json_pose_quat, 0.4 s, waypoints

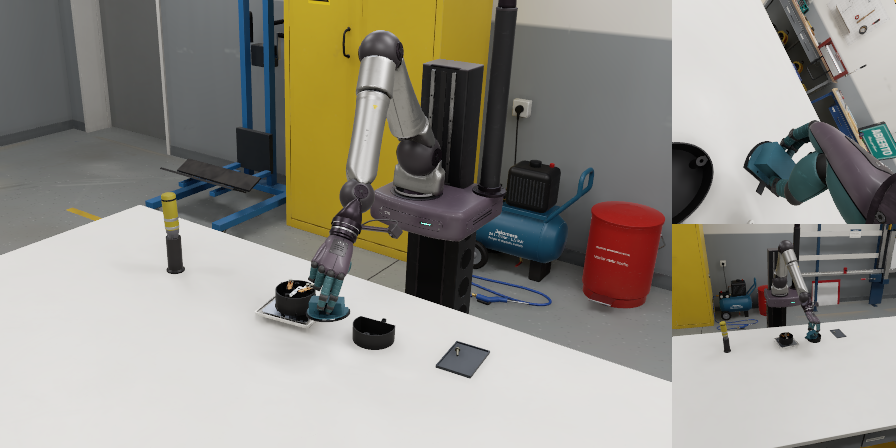R 601 110 117, 19 -20 -96, 89 46 9, 31, tips 16 23 124, 23 69 125, 6 69 125, -10 43 56, -22 42 51. Base. Camera 1727 956 880, -74 -55 -38, -60 80 1
{"arm": {"position": [0.601, 0.110, 0.117], "rotation": [0.136, 0.521, 0.842, -0.033], "gripper": 0.031, "thumb": [0.016, 0.023, 0.124], "index": [0.023, 0.069, 0.125], "middle": [0.006, 0.069, 0.125], "ring": [-0.010, 0.043, 0.056], "little": [-0.022, 0.042, 0.051]}, "base": [0.000, 0.000, 0.000]}

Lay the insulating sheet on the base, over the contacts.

{"arm": {"position": [0.557, 0.007, 0.126], "rotation": [0.137, 0.597, 0.786, -0.083], "gripper": 0.017, "thumb": [0.016, 0.044, 0.119], "index": [0.023, 0.058, 0.122], "middle": [0.006, 0.058, 0.122], "little": [-0.021, 0.041, 0.051]}, "base": [0.000, -0.001, 0.000]}
